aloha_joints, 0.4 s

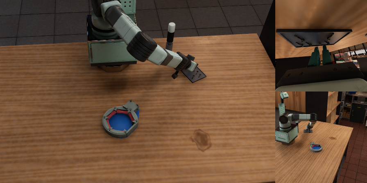R joints -16 83 48 112 2 2 -104, 108 432 35, -51 56 -66, -74 -68 0, 14. Camera 1486 -98 1429, -65 11 -75, 12 99 4
[-0.284, 1.446, 0.838, 1.951, 0.029, 0.042, -1.815, 0.15]

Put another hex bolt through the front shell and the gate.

[-0.287, 1.450, 0.835, 1.941, 0.025, 0.052, -1.818, 0.15]
